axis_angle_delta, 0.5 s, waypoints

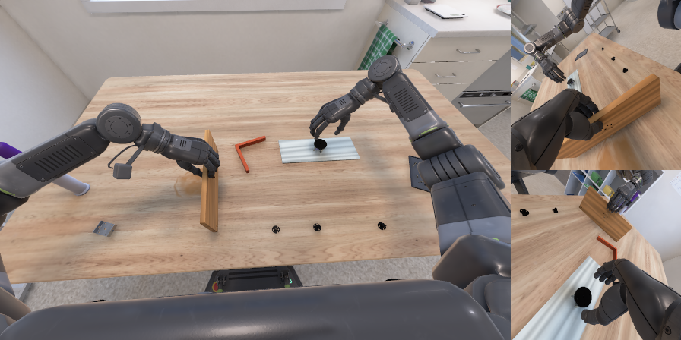R 531 -289 96, 0 1 -100, -18 98 1, 67, tips 15 6 124, 21 88 126, 4 87 125, -12 88 122, -27 87 110. L 373 126 120, 0 -8 -100, 0 100 -8, 8, tips 15 -41 124, 20 -64 125, 3 -63 124, -13 -68 121, -28 -64 109. Base. Head -3 53. Camera 112 -5 551, 53 -3 -85, -6 -100 0

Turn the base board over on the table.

right position: -0.1 0.1 0.1; thumb: 0.0 0.0 0.0; index: 0.0 0.0 0.0; middle: 0.0 0.0 0.0; ring: 0.0 0.0 0.0; little: -0.1 0.3 -0.1
left position: -0.2 5.6 -2.8; rotation: -1.00 0.01 0.01 17.6; gripper: 0.0; thumb: 0.0 -1.5 -0.6; index: 0.0 0.9 -0.2; middle: 0.0 0.7 -0.3; ring: 0.0 0.0 0.0; little: 0.0 0.0 0.0
